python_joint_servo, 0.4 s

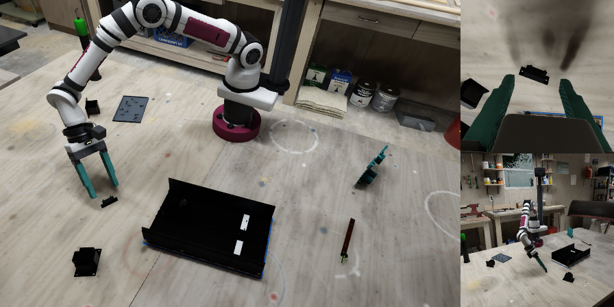R joints 41 57 79 20 66 20, 434 -214 801, 28 43 -86, -94 28 -17, 53. Camera 760 214 1432, -67 -20 -72, -36 93 8
arm.servo_j([0.715, 0.993, 1.371, 0.349, 1.145, 0.352])
arm.gripper.move(0.053)

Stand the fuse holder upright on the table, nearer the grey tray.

arm.servo_j([0.765, 1.084, 1.246, 0.342, 1.324, 0.526])
